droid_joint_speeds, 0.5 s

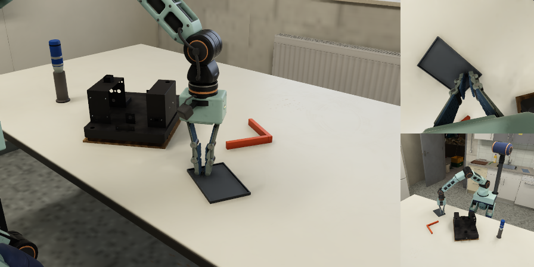R joints 18 53 -33 92 37 46 82, 438 -354 23, 0 0 -100, -51 86 0, 11. Torso joints 316. Base. Camera -203 -953 514, 66 62 -42, 69 -73 0

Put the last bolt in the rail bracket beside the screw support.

[0.00, 0.01, 0.00, 0.00, 0.00, -0.01, 0.00, 0.96, 0.000, 0.000, 0.000, 0.000]
